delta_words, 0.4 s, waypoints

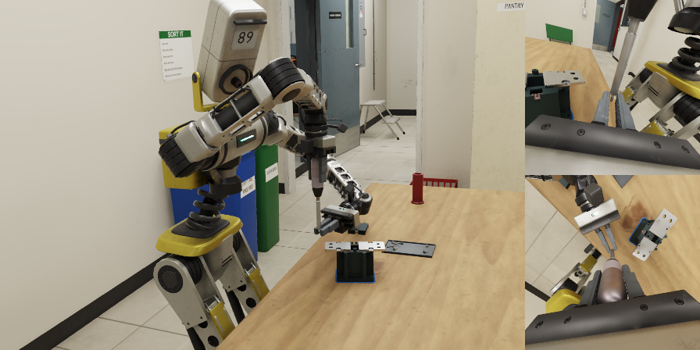R 134 406 1526, 0 100 0, 58 0 -81, 35. L 140 572 1532, -69 15 -70, -71 0 70, 12. Base. Camera 667, -1 25 97, 100 6 0

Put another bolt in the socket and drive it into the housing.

R up 9 tipaway 0 close 13 L right 6 up 1 away 6 tipaway 0 close 1 B500500500
